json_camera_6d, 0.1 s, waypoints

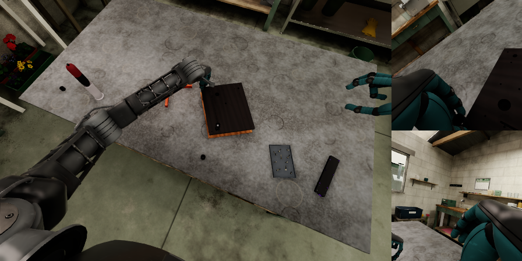R 429 -93 448, -58 -12 81, -10 -97 -22, 38, tips 15 20 124, 24 73 125, 7 74 125, -10 40 66. L 40 -221 786, 0 37 93, -39 86 -34, 15, tips 14 -27 124, 23 -57 125, 6 -57 125, -10 -43 56. Base. Camera 736, 0 -36 -93
{"right": {"position": [0.429, -0.093, 0.448], "rotation": [-0.808, 0.209, -0.550, -0.104, -0.971, -0.216], "gripper": 0.038, "thumb": [0.015, 0.020, 0.124], "index": [0.024, 0.073, 0.125], "middle": [0.007, 0.074, 0.125], "ring": [-0.010, 0.040, 0.066]}, "left": {"position": [0.040, -0.221, 0.786], "rotation": [0.920, 0.365, -0.145, -0.392, 0.856, -0.336], "gripper": 0.015, "thumb": [0.014, -0.027, 0.124], "index": [0.023, -0.057, 0.125], "middle": [0.006, -0.057, 0.125], "ring": [-0.010, -0.043, 0.056]}, "base": [0.000, 0.000, 0.000]}

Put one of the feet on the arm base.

{"right": {"position": [0.429, -0.093, 0.449], "rotation": [-0.802, 0.211, -0.558, -0.098, -0.969, -0.225], "gripper": 0.039, "thumb": [0.015, 0.020, 0.124], "index": [0.024, 0.075, 0.125], "middle": [0.007, 0.075, 0.125], "ring": [-0.010, 0.040, 0.066]}, "left": {"position": [0.041, -0.219, 0.788], "rotation": [0.920, 0.362, -0.152, -0.392, 0.857, -0.334], "gripper": 0.001, "thumb": [0.016, -0.040, 0.121], "index": [0.022, -0.048, 0.122], "middle": [0.006, -0.052, 0.123], "ring": [-0.010, -0.041, 0.057]}, "base": [0.001, 0.000, 0.000]}
